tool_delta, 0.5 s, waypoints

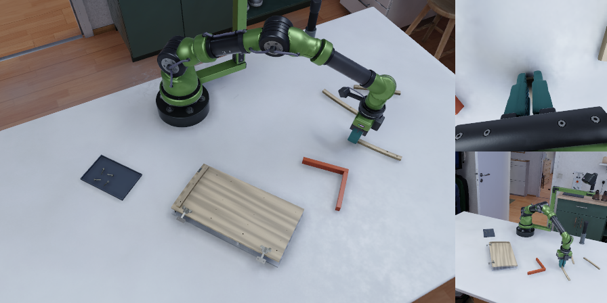R 381 950 745, -7 100 5, 53 0 85, 11. Camera 967, 0 81 59, 100 0 0

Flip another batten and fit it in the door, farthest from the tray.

R511476470493499515489
